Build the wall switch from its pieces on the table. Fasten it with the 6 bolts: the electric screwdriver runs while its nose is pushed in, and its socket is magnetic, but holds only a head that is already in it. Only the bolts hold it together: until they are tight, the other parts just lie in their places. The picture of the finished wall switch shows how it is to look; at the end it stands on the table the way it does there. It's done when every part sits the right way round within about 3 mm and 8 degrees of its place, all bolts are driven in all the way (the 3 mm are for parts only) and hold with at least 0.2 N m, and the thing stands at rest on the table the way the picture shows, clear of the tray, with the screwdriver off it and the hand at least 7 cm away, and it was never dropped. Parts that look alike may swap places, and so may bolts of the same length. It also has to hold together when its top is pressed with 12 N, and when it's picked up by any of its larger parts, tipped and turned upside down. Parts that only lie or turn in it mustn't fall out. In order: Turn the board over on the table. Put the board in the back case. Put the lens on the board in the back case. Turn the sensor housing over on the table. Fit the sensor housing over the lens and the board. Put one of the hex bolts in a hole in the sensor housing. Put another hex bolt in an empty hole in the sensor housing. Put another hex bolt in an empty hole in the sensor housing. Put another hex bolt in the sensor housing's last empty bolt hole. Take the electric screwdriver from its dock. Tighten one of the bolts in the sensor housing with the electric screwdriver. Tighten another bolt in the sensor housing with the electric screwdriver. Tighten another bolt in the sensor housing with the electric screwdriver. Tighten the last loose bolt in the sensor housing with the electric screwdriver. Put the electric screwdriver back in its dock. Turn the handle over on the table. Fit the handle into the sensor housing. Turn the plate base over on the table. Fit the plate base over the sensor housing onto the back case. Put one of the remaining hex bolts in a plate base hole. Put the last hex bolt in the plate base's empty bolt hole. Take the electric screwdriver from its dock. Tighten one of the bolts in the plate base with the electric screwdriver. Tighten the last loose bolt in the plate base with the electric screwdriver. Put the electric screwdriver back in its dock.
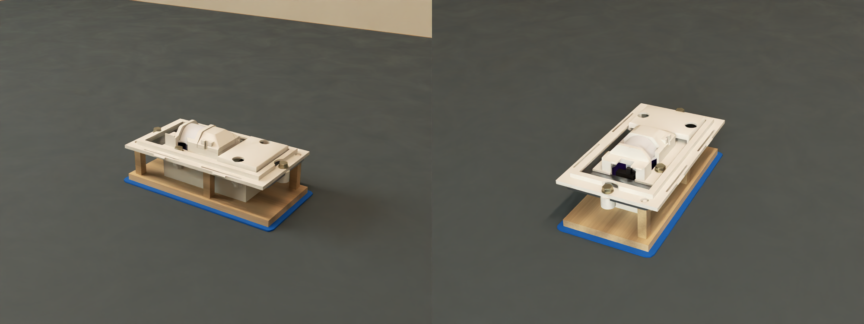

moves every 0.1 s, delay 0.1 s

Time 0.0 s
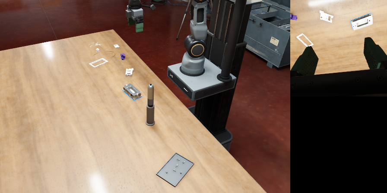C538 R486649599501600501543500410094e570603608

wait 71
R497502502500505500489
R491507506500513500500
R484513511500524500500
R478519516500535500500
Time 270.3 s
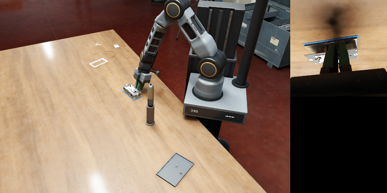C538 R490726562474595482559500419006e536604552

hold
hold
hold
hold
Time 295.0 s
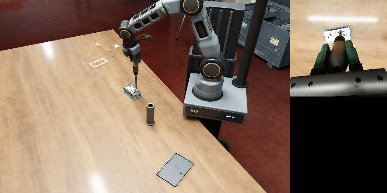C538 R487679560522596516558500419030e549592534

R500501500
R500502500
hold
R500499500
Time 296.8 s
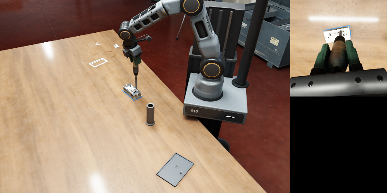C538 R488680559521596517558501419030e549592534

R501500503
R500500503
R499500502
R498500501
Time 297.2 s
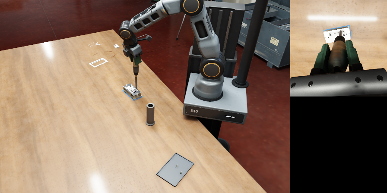C538 R488680560521597515558500419030e550592534

R497500499
R498500498
R499500497
R501499498
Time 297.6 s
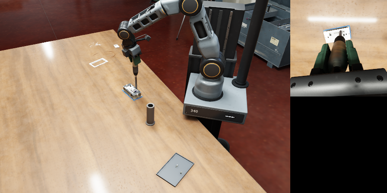C538 R487680560522596516558500419030e548592534

R502499499
R501500500
R501500501
R500500501
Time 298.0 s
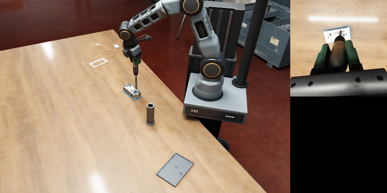C538 R487680559521596516558501419030e549592534

hold
hold
hold
hold
hold
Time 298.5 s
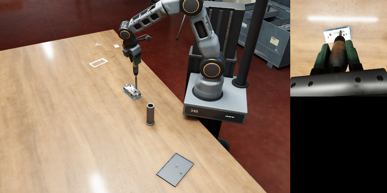C538 R487680560521596516558500419030e549592534

hold
R500502500
R500503500
R500504500
hold
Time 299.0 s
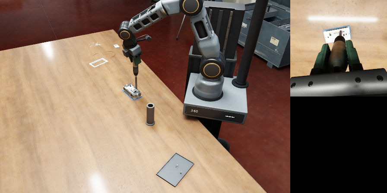C538 R487680560521596516558500419030e549592534

R501503500
R501504500
hold
hold
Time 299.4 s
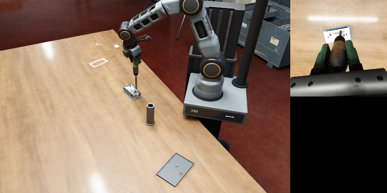C538 R487681560521596516558500419030e549592534

R500504500
hold
hold
hold
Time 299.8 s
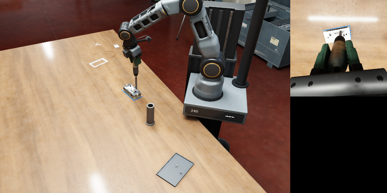C538 R487681560521596516558500419030e549592534

hold
R500504500
hold
R500504500
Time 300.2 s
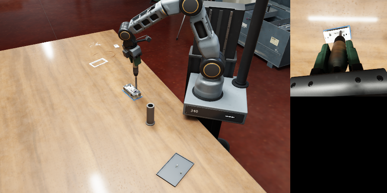C538 R487681560522596516558500419030e548592534

hold
R501504500
hold
hold
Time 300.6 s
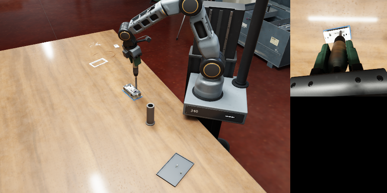C538 R487681560522596516558500419030e548592534

R500504500
hold
hold
hold
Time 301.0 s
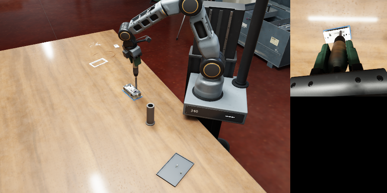C538 R487682560522596516558500419030e548592534

R501504500
hold
R500504500
R500504500
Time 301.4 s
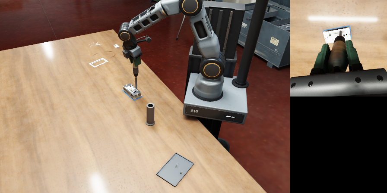C538 R487682560521596516558500419030e548592534

hold
hold
hold
hold
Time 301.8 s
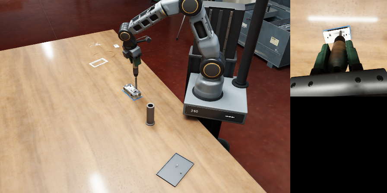C538 R487682560522596516558500419030e548592534

hold
hold
hold
hold
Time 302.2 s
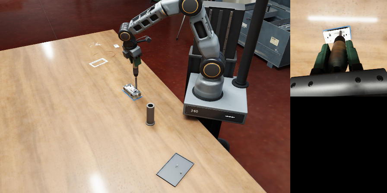C538 R487682560522596516558500419030e548592534

R500504500
hold
hold
hold
R501505500
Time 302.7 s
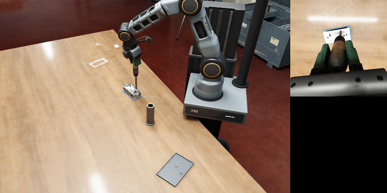C538 R487682560522596516558500419030e548592534

hold
hold
R500504500
hold
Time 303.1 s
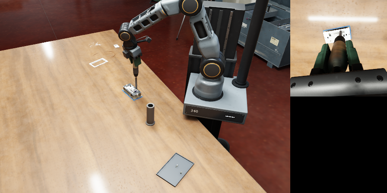C538 R487682560521596516558500419030e548592534

hold
hold
hold
hold
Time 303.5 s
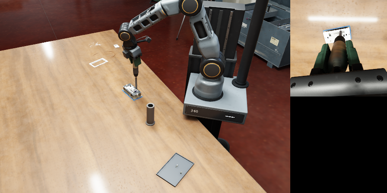C538 R487682560522596516558500419030e548592534

R500502500500499500500
R500498500500497500500
R501495500500497500500
R501495500
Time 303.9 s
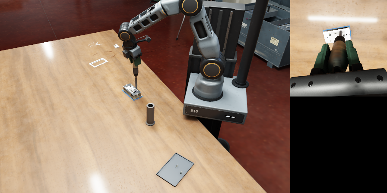C538 R487681560521596516560500420030e548592534

R500493500
R500491500
R500493500
hold
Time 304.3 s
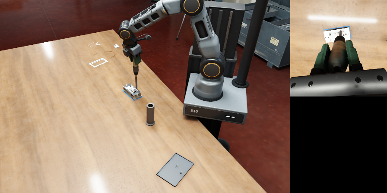C538 R487679560521596516561500421030e550592534

hold
hold
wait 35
R499499499
R496494497
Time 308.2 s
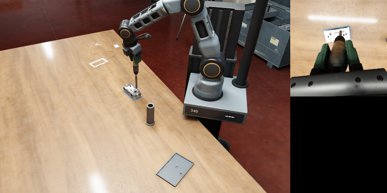C538 R487678560521596516561500421030e550592534

R493490495
R486492490
R480497486
R484505489
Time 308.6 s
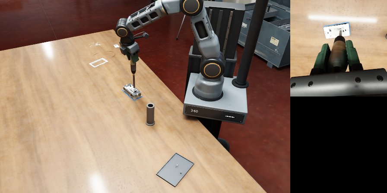C538 R483676557521596516561500421030e549592533

R493509495
R499507499
hold
hold
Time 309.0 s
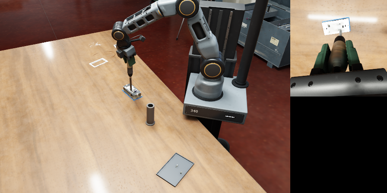C538 R480678554521596516561500421030e545594533

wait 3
R501500500
R501502500
R501504501
R500505501
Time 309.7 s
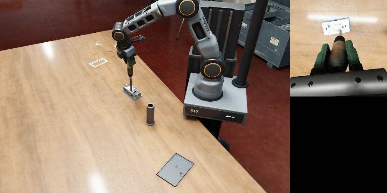C538 R480679555521596516561500421030e544594533

R500506500
R500506500
hold
hold
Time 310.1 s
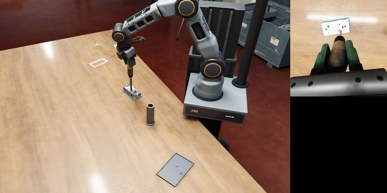C538 R480680555521596516561500421029e544594533

R500504500
R500504500500500500500
hold
hold
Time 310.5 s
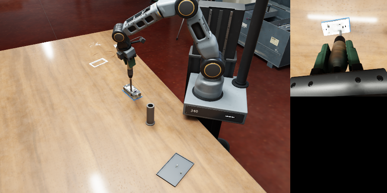C538 R480681555521596516561500421030e544594533

R500504500
hold
R500504500
R500504500
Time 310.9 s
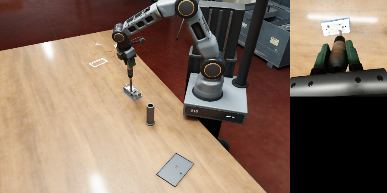C538 R480681555521596516561500421030e544594533

hold
R500504500
hold
hold
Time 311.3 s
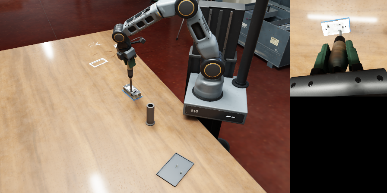C538 R480681555521596516561500421030e544594533

R500504500
R500505500
hold
hold
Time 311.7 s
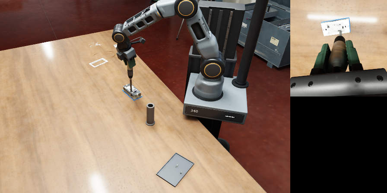C538 R480681555521596516561500421030e543595533

hold
hold
hold
hold
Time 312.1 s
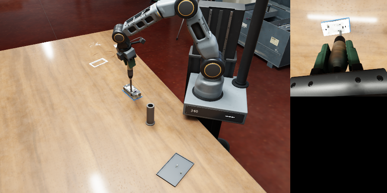C538 R480682555521596516561500421030e543595533

R500504500
hold
R500504500
R500504500
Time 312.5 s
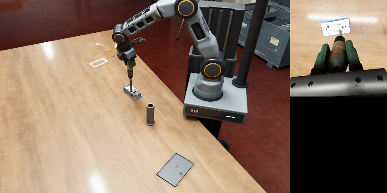C538 R480682555521596516561500421030e543595533

R500505500
hold
hold
hold
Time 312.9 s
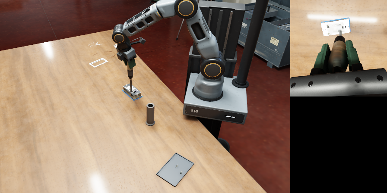C538 R480682555521596516561500421030e543595533

hold
hold
hold
hold
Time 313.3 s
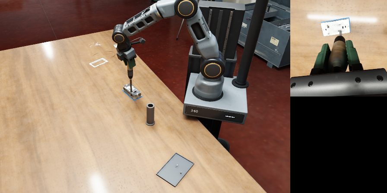C538 R480682555521596516561500421030e543595533

hold
hold
hold
R500503500500499500500
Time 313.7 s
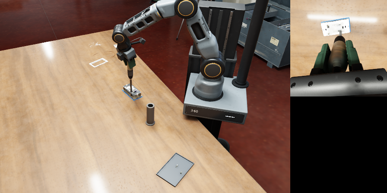C538 R480682555521596516561500421030e543595533

R500499500500498500500
R500496500500497500500
R500495500
R500494500
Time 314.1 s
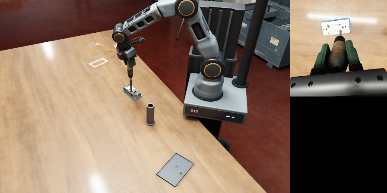C538 R480681555521596517563500423030e544594533

R500491500
R500492500
hold
hold
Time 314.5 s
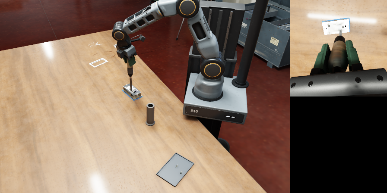C538 R480678555521596517563500423030e545594533

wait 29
R499497502
R496492506
R491490513
R484493521
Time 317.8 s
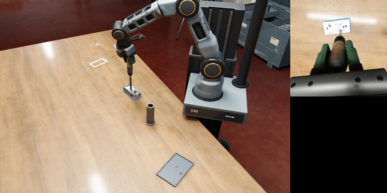C538 R479676556521596517563500423030e544594534

R482499524
R487506517
R495510508
hold
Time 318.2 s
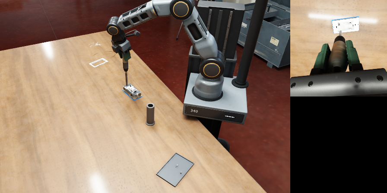C538 R473677564521596517563499423030e539597537

R499502500
hold
R500499500
hold
